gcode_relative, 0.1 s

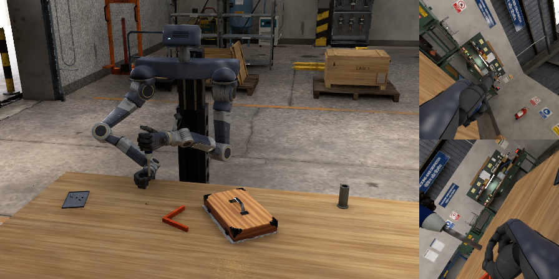R 508 -54 115, 70 70 12, 71 -71 0, 0, tips 18 40 107, 19 50 107, 6 45 62, -10 43 56, -22 42 51. L 511 -109 323, 14 -98 12, -98 -15 -11, 0, tips 64 -96 79, 21 -40 76, 5 -38 76, -11 -36 74, -29 -46 76. Base. Camera 2122 531 946, -92 -18 -35, -19 98 -1

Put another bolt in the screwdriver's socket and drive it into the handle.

T2 G91 G1 X0.1 Y0.6 Z2.4
